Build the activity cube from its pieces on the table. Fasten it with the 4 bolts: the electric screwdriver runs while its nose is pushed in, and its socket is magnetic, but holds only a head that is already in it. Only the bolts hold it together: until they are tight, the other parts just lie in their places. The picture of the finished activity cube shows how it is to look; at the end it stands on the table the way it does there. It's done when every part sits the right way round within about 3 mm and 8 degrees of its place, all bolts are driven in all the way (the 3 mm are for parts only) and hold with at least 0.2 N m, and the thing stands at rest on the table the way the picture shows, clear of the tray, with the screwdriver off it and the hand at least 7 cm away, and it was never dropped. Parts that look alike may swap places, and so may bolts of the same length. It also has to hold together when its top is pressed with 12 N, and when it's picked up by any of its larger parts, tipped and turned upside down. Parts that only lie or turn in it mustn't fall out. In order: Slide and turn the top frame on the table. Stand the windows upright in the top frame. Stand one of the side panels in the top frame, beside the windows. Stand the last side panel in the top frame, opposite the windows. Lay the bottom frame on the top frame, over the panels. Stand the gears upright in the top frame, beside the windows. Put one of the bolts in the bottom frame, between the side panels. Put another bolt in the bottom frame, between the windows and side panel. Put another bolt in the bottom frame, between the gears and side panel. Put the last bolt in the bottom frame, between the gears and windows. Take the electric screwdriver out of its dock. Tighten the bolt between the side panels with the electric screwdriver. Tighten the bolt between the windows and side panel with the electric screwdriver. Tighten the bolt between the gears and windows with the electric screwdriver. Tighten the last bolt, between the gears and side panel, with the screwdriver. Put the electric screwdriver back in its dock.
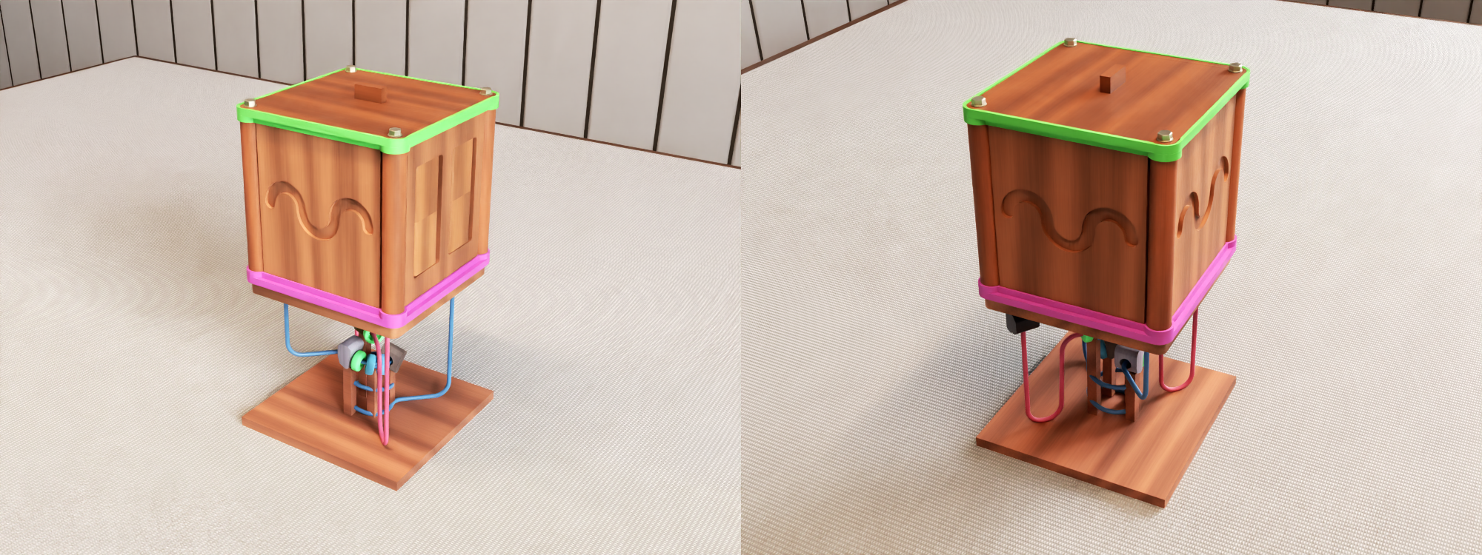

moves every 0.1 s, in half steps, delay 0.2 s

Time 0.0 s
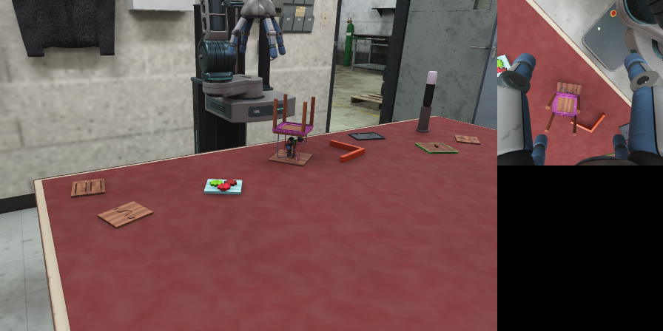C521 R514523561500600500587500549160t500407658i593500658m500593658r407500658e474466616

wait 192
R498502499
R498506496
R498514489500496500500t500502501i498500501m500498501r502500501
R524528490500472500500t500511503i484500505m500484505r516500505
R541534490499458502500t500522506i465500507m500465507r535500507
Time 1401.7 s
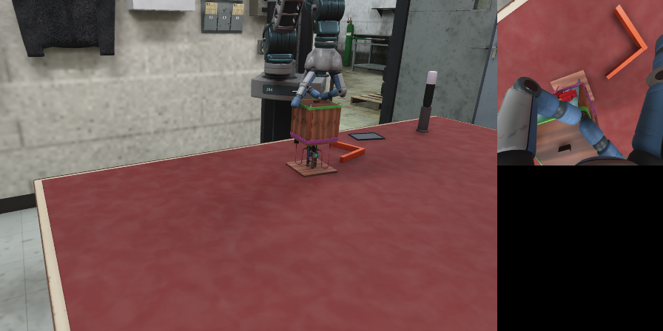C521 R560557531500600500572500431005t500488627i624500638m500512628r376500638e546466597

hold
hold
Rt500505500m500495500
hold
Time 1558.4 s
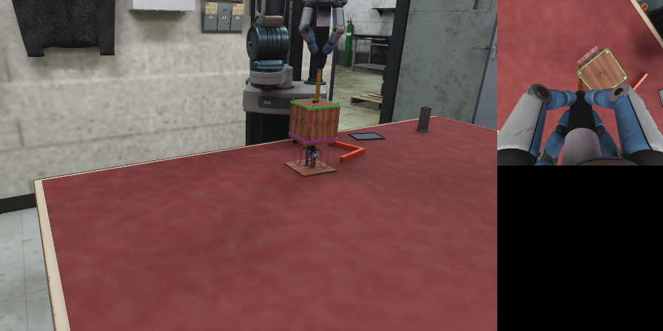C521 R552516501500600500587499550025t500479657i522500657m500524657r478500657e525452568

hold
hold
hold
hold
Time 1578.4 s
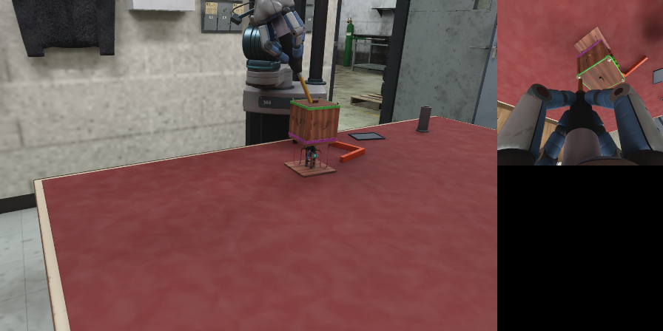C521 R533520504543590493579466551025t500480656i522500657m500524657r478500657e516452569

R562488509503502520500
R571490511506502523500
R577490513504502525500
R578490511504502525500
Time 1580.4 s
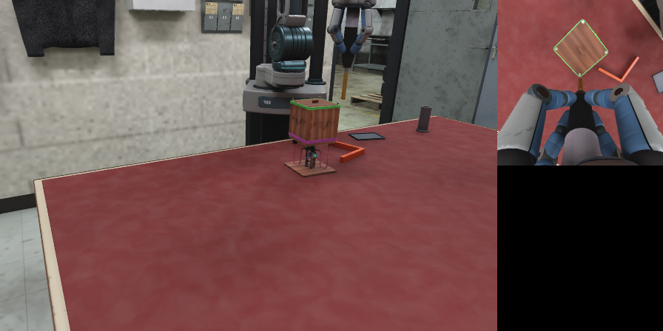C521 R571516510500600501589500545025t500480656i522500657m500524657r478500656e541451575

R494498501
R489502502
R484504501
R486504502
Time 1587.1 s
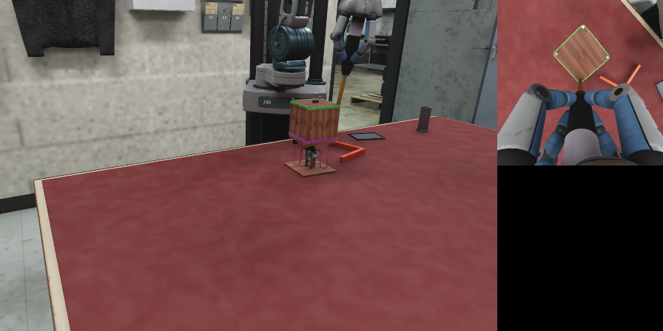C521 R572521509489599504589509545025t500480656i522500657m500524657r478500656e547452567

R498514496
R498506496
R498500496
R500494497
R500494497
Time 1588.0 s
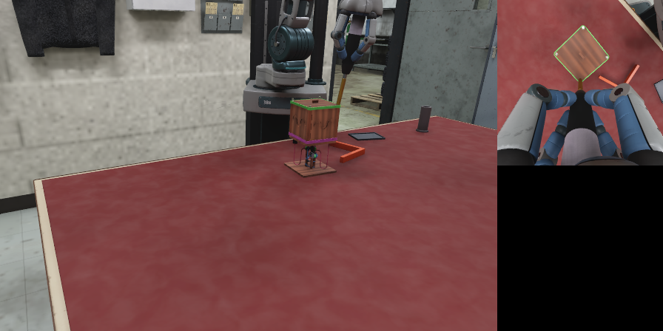C521 R572520509488599505589508546025t500480656i522500657m500524657r478500656e548452566

hold
hold
hold
hold
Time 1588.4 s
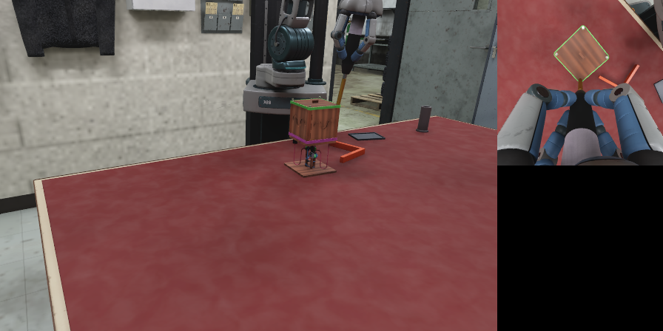C521 R572520509488599505589508545025t500480656i522500657m500524657r478500656e548452566

hold
hold
R500500500
hold
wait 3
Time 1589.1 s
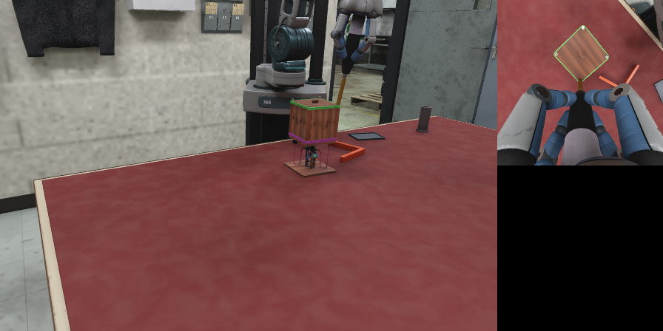C521 R572520509488599505589508545025t500480656i522500657m500524657r478500656e548452566

hold
hold
hold
hold
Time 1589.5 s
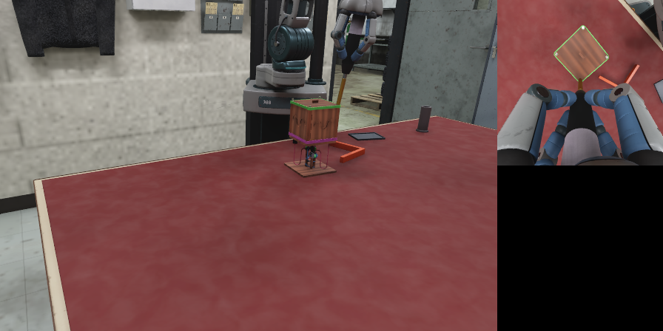C521 R572520509488599505589508545025t500480656i522500657m500524657r478500656e548452566

hold
hold
hold
hold
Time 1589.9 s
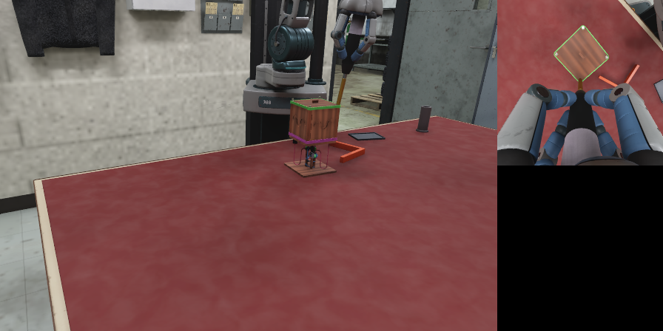C521 R572520509488599505589508545025t500480656i522500657m500524657r478500656e548452566

hold
hold
hold
hold
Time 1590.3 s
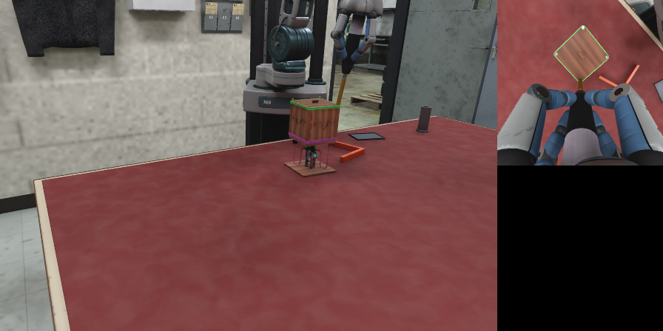C521 R572520509488599505589508545025t500480656i522500657m500524657r478500656e548452566

hold
hold
hold
hold
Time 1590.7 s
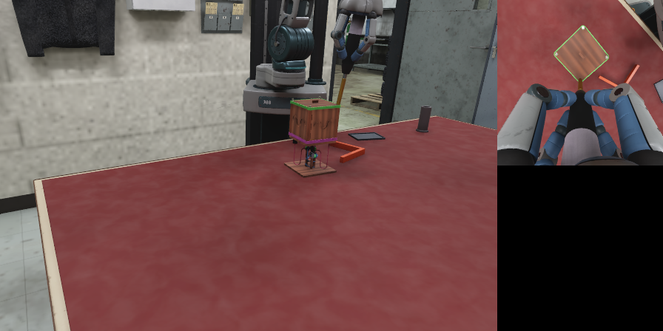C521 R572520509488599505589508545025t500480656i522500657m500524657r478500656e548452566

hold
hold
hold
hold
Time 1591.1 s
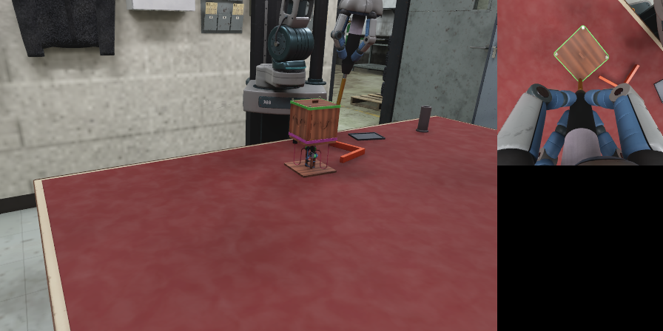C521 R572520509488599505589508545025t500480656i522500657m500524657r478500656e548452566

hold
R502500501497500500500
R504500508493500503500
R507500515487500505500
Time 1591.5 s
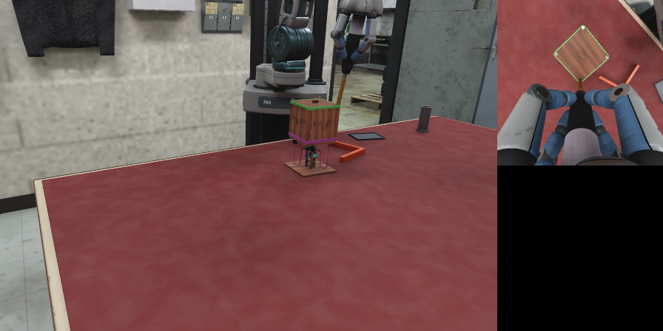C521 R572520509488599505589508545025t500480656i522500657m500524657r478500656e548452566

R510502524481498509500
R512502528479498509500
R514504529478498511500
R514506529478498511500
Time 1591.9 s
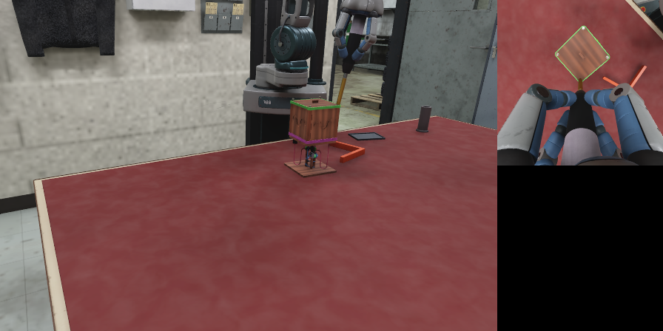C521 R574520513484598494588517545025t500480656i522500657m500524657r478500656e547452571

R514508529476498510500
R512508528476498510500
R510508527479498509500
R509504521484500508500
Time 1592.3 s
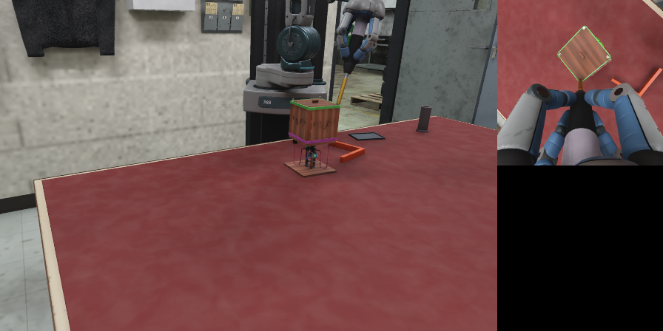C521 R576521518477594477585531542025t500480656i522500657m500524657r478500656e546451578

R505496513489500505500
R503492507
R500492503499500502500
R500494500
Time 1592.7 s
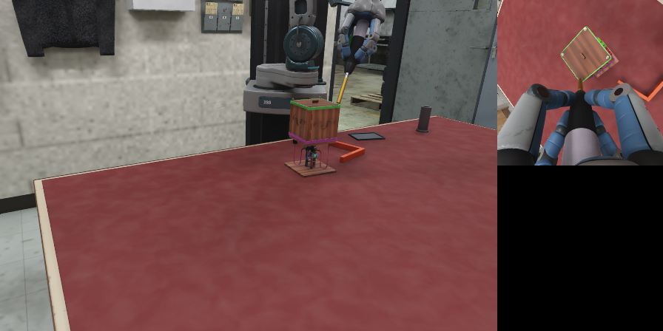C521 R578521522472590467583540538025t500480656i522500657m500524657r478500657e547452581

hold
hold
hold
hold
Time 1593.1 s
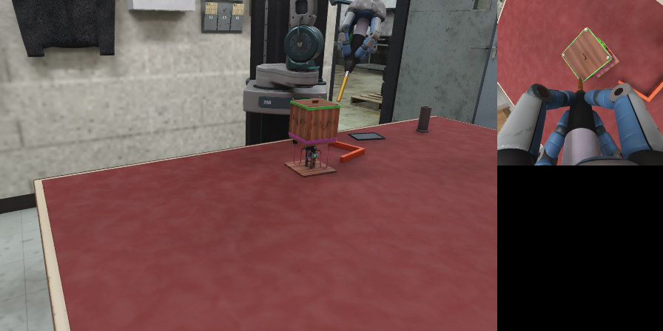C521 R578520522471590467583541538025t500480656i522500657m500524657r478500657e548452581

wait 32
R500496500
R499492502501500498500
R495490504505500496500
R485488507509500494500
R474486509514498488500
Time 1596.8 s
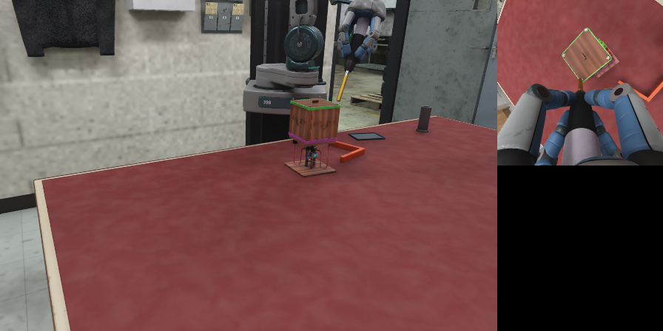C521 R578520522471590467583540538025t500480656i522500657m500524657r478500657e547452581

R466486513520498482500
R460488516525498481500
R458490517527498480500
R460492516525498478500
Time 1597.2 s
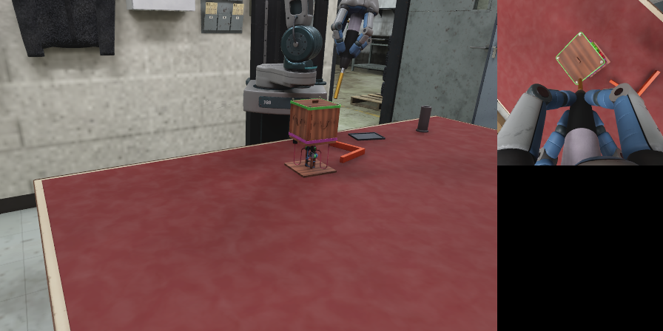C521 R573518524480595476586529542025t500480656i522500657m500524657r478500657e540452582

R460492516523498482500
R466492513519498484500
R479494509514498488500
R485494507507498493500
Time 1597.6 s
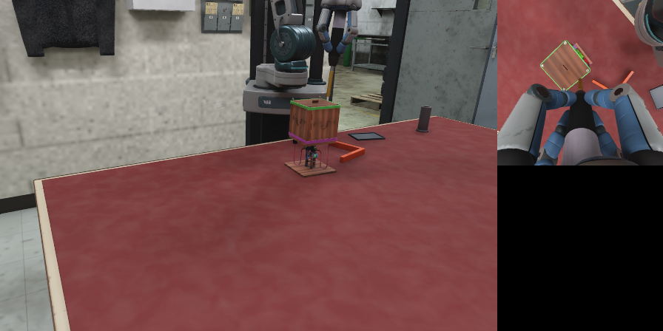C521 R565517528494600494588508547025t500480656i522500657m500524657r478500657e528454587

R492494504
hold
hold
hold
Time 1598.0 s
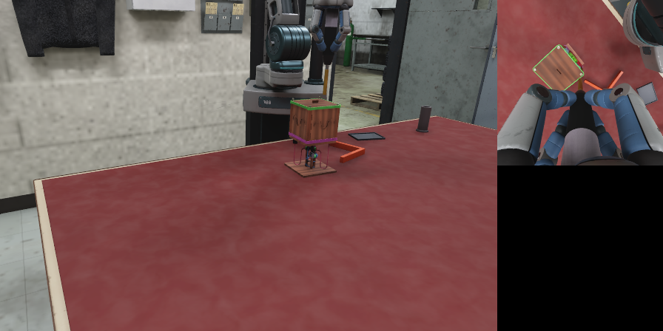C521 R562516530500600500587500549025t500480656i522500657m500524657r478500656e528455593

Re493498493
hold
R500498500
hold
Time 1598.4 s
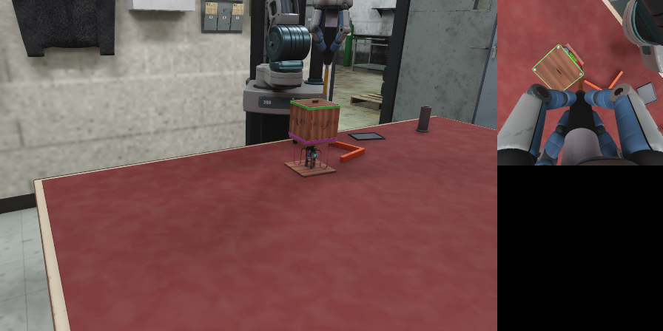C521 R563516530500600500587500549025t500480656i522500657m500524657r478500656e528455593

hold
R497498500
R494500501
R492500504
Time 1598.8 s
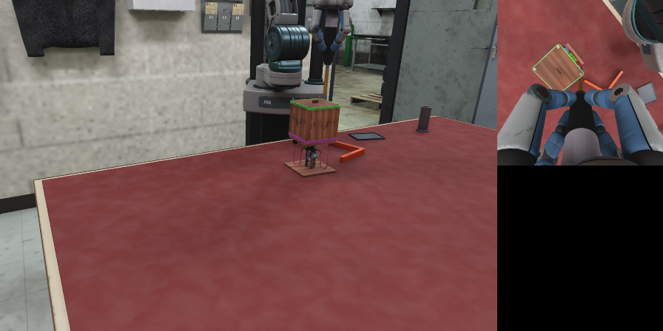C521 R563516530500600500587500549025t500480656i522500657m500524657r478500656e527455593

R487502505
R487504505503500500500
R490504503
R494506501
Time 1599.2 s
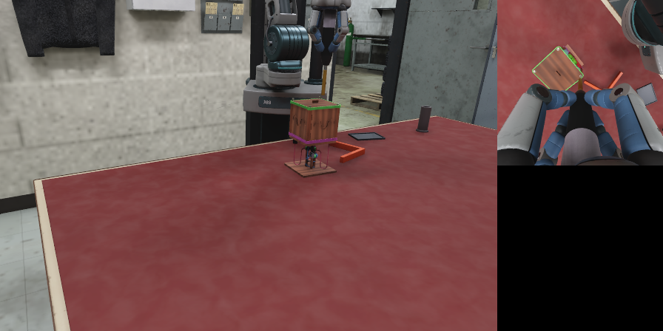C521 R561516530500600500587500549025t500480656i522500657m500524657r478500656e526455594

R499506502
R499506502
R500508500
hold
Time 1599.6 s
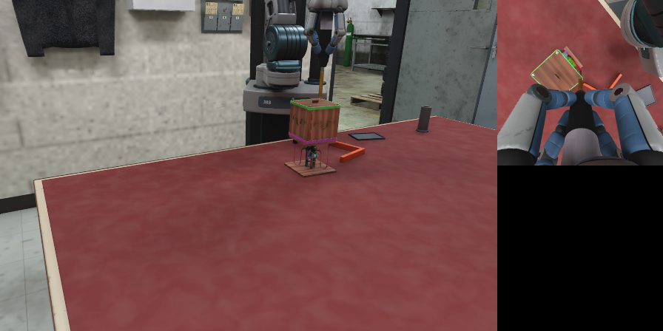C521 R559518531500600501587499548025t500480656i522500657m500524657r478500656e526455594

R500506500
hold
R500504500500500500500
hold
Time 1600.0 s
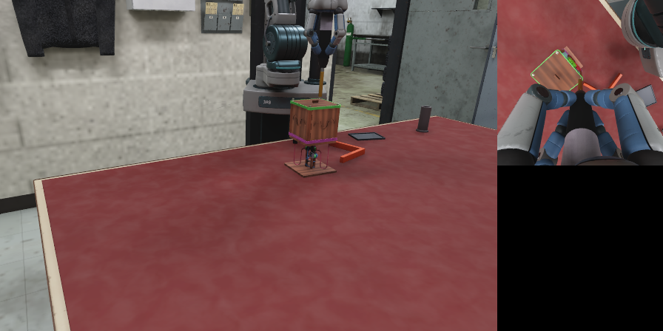C521 R559518531500600501587499549025t500480656i522500657m500524657r478500656e526455594

hold
hold
R502504501
R502506501
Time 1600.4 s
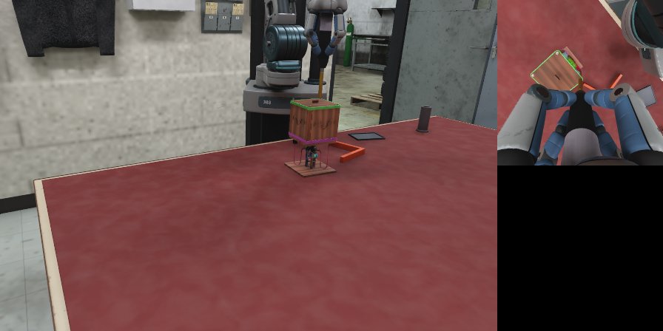C521 R559518531500600501587499549025t500480656i522500657m500524657r478500656e526455594

hold
R501506498
hold
hold
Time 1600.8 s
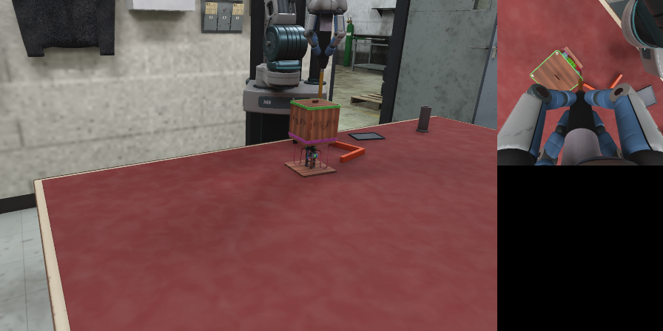C521 R559519531500600501587499549025t500480656i522500657m500524657r478500656e526455594

R500506500
hold
R500506500
hold
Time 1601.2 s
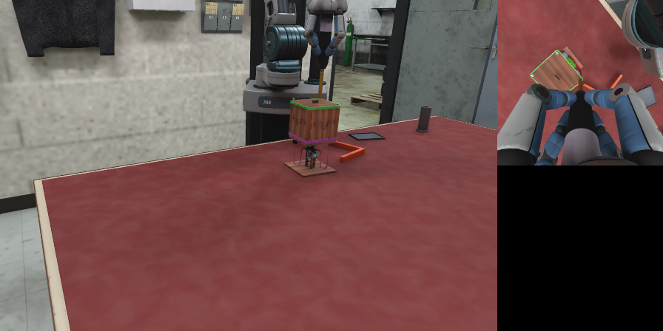C521 R559519531500600501587499549025t500480656i522500657m500524657r478500656e526455594

hold
hold
hold
hold
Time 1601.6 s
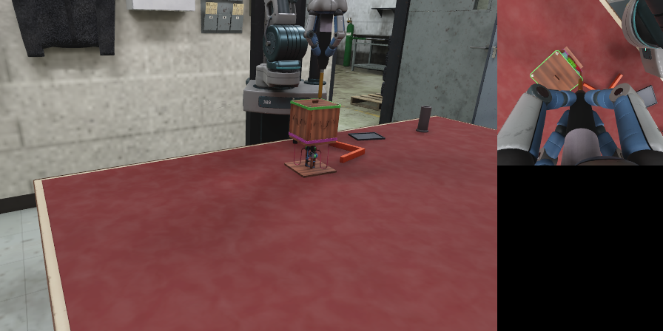C521 R559519531500600501587499549025t500480656i522500657m500524657r478500656e526455594

hold
R503508502497500500500
R504514508493500503500
R505518511490500503500
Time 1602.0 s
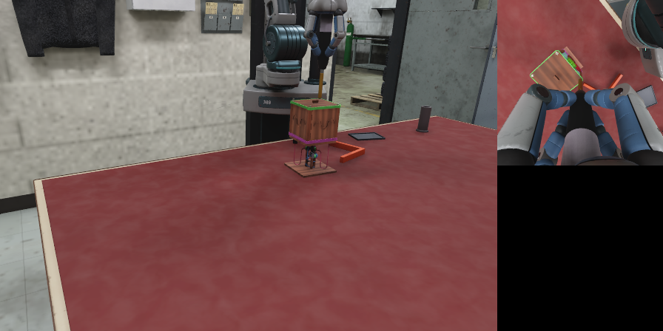C521 R559519531500600501587499549025t500480656i522500657m500524657r478500656e526455594

R506520512490500503500
R506522512489500505500
R506524512489500505500
R504524508492500504500
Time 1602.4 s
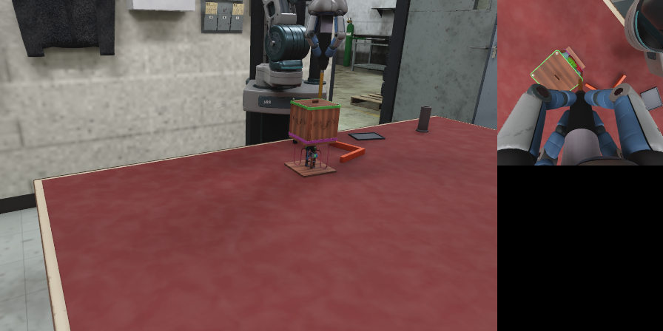C521 R560520532499600496587503548025t500480656i522500657m500524657r478500656e522457596

R500522503
hold
R498520499
R498518499
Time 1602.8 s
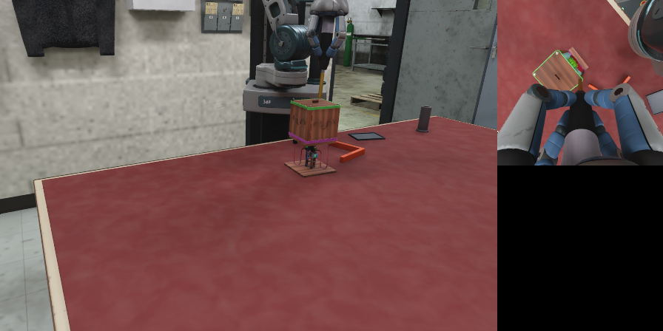C521 R561520535496599489587509548025t500480656i522500656m500524657r478500656e520458594

hold
R497516498
hold
hold
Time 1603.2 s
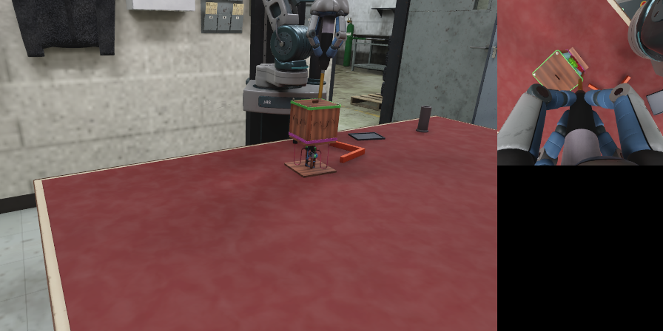C521 R561521535495599489587510548025t500479656i522500656m500524657r478500656e520458594

R498518499
hold
hold
hold
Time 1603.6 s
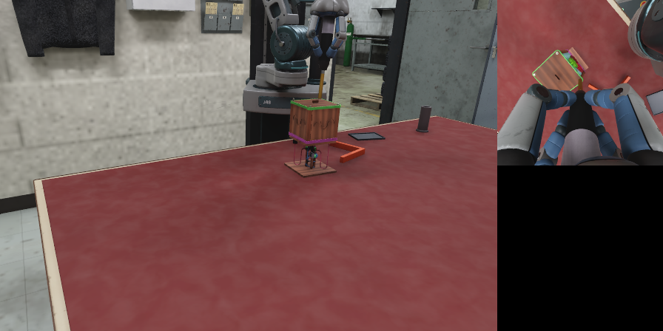C521 R561521535495599489587509548025t500480656i522500656m500524657r478500656e520458594

hold
R497518498
hold
hold
